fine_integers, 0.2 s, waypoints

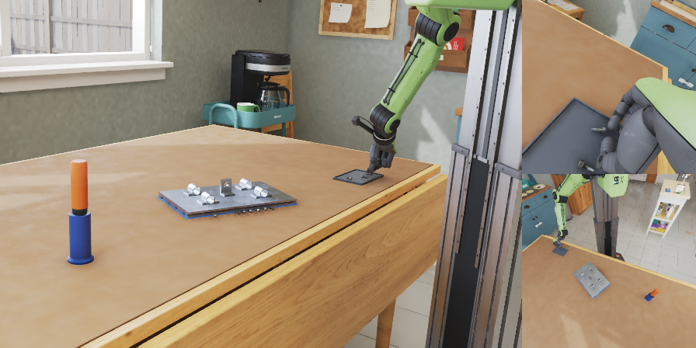R -63 -575 14, 15 -13 -98, -66 -75 0, 4, tips 17 33 107, 18 60 108, 6 44 74, -10 40 66. Base. Camera 661 1141 466, -21 -95 -25, -98 20 5
-6261,-57532,1420,28655,-10736,2910,412,1742,3296,10665,1838,6046,10807,642,4370,7435,-991,4035,6607,0,0,0

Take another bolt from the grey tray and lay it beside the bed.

-5827,-59174,265,28699,-10728,2918,416,1719,3283,10664,1838,6039,10799,641,4377,7452,-988,4014,6563,1,0,-12
